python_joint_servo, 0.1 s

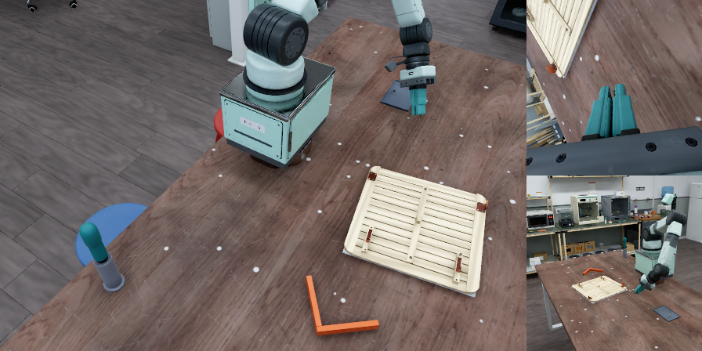R joints -81 59 -26 106 -24 39 24, 320 259 98, 41 -51 -75, -72 32 -62, 6. Camera 485 -837 903, -37 57 -73, 84 54 0
arm.servo_j([-1.410, 1.030, -0.462, 1.843, -0.412, 0.680, 0.427])
arm.gripper.move(0.006)

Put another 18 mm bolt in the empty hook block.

arm.servo_j([-1.388, 1.013, -0.531, 1.934, -0.355, 0.580, 0.563])
arm.gripper.move(0.004)
